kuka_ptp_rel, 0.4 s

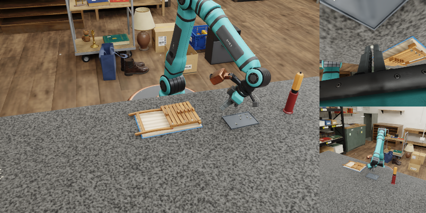R joints 1 8 110 -20 90 148, 603 -82 56, -45 -34 -83, 60 -80 1, 6. Base. Camera 1378 -928 855, -69 43 -58, 53 85 0

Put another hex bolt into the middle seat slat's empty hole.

PTP_REL {A1 10.97, A2 -11.01, A3 8.58, A4 12.35, A5 -14.47, A6 4.51}
GRIP(0.0)
